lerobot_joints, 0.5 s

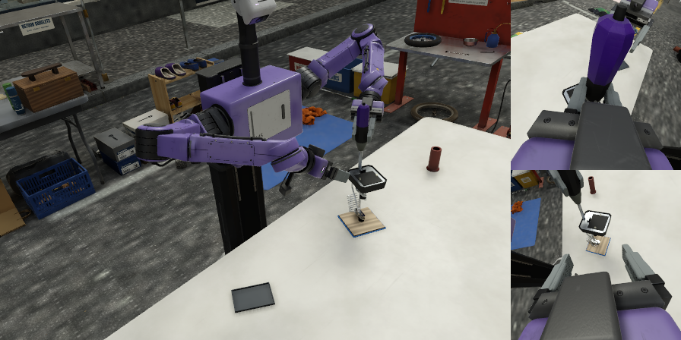R joints 134 57 52 104 -3 -67 -50, 490 -123 1072, 0 79 -61, 100 0 0, 94. L joints 153 64 36 133 -35 -18 -27, 454 74 1082, 40 -81 -42, -90 -45 1, 34. Torso joints 691. Base. Camera 1079 -856 1700, -65 52 -55, 67 74 -9
{"right_j1.pos": 133.7, "right_j2.pos": 56.5, "right_j3.pos": 51.9, "right_j4.pos": 104.1, "right_j5.pos": -2.7, "right_j6.pos": -66.8, "right_j7.pos": -49.5, "right_grip.pos": 100, "left_j1.pos": 152.7, "left_j2.pos": 63.5, "left_j3.pos": 36.4, "left_j4.pos": 132.8, "left_j5.pos": -34.7, "left_j6.pos": -18.4, "left_j7.pos": -27.1, "left_grip.pos": 36, "t1.pos": 691.0, "forward.pos": 0.0, "left.pos": 0.0, "turn_left.pos": 0.0}

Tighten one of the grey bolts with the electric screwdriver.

{"right_j1.pos": 133.6, "right_j2.pos": 56.4, "right_j3.pos": 51.9, "right_j4.pos": 103.9, "right_j5.pos": -2.6, "right_j6.pos": -66.8, "right_j7.pos": -49.6, "right_grip.pos": 100, "left_j1.pos": 152.3, "left_j2.pos": 63.3, "left_j3.pos": 36.5, "left_j4.pos": 132.7, "left_j5.pos": -34.7, "left_j6.pos": -18.4, "left_j7.pos": -27.3, "left_grip.pos": 26, "t1.pos": 690.8, "forward.pos": 0.0, "left.pos": 0.0, "turn_left.pos": 0.0}
